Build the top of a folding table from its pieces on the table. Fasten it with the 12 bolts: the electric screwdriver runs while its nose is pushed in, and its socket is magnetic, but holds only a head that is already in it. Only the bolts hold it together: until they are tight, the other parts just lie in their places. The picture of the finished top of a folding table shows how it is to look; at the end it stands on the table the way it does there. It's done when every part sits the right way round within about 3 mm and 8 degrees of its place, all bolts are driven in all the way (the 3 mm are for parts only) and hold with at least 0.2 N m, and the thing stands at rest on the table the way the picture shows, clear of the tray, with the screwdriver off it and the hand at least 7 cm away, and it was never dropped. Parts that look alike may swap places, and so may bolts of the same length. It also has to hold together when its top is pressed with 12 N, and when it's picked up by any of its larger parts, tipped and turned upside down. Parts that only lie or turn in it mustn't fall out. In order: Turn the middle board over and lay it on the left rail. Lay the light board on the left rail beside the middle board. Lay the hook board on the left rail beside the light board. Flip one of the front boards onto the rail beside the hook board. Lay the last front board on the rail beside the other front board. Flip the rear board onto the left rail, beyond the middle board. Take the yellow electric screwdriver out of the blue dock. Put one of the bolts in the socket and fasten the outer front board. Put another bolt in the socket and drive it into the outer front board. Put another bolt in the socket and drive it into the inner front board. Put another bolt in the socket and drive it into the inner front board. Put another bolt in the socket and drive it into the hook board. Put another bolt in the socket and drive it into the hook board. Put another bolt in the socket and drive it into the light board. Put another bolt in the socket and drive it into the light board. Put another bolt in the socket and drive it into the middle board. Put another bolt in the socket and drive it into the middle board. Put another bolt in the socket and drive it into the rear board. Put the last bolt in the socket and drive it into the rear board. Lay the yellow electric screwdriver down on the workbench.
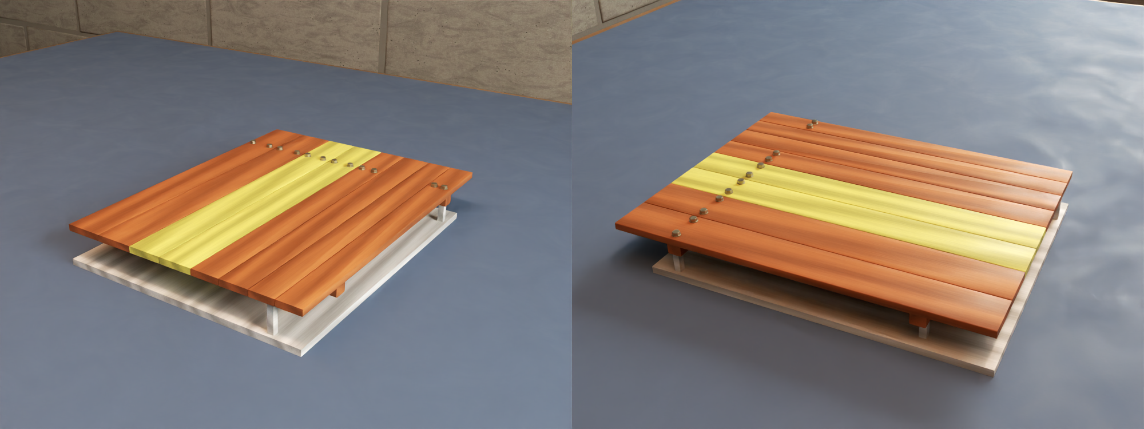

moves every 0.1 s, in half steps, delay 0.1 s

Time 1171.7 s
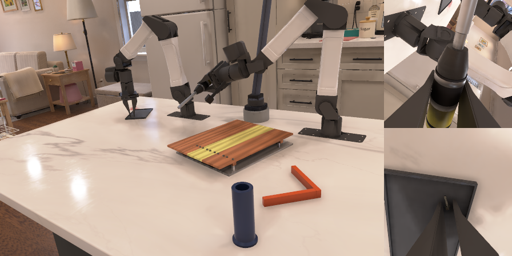C519 R424597607501600493403500478017 L502566551443533575447416497031

R506504503501500496497
hold
hold
R501504501
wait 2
R503506503501500499503
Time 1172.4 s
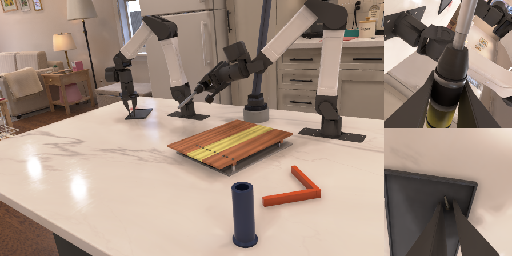C519 R425597607502600493403501477014 L502566552443533575447416497031

R503504503501500499503
R506504503500502497497
hold
R501506501501500499497
